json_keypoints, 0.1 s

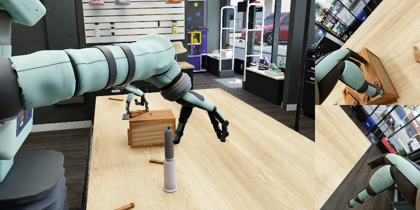R 544 -329 296, 0 0 -100, 100 0 0, 81, tips 13 -10 103, 18 89 104, 3 89 105. L 473 293 183, 0 -1 -100, -99 -10 0, 45, tips 13 0 104, 12 -78 105, 5 -37 58. Base. Camera 357 -921 543, 16 95 -27, 98 -17 -3
{"right": {"points": [544.2, -328.5, 416.0, 493.7, -329.1, 296.1, 594.3, -329.0, 295.9], "thumb": [12.6, -10.3, 103.3], "index": [17.8, 89.0, 104.3], "middle": [3.4, 89.5, 105.3]}, "left": {"points": [473.2, 293.9, 302.7, 440.6, 289.6, 182.8, 505.1, 296.2, 182.6], "thumb": [13.3, -0.1, 104.4], "index": [12.5, -78.3, 105.2], "middle": [5.3, -36.7, 57.8]}, "base": [0.0, 0.0, 0.000]}

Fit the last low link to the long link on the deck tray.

{"right": {"points": [543.9, -328.9, 416.1, 493.7, -329.1, 296.1, 594.3, -329.0, 296.1]}, "left": {"points": [481.2, 310.6, 304.2, 456.2, 303.8, 184.4, 504.4, 317.0, 184.0], "thumb": [12.3, -4.1, 105.4], "index": [11.9, -74.2, 105.7], "middle": [5.3, -36.6, 58.5]}, "base": [0.0, -0.1, 0.000]}
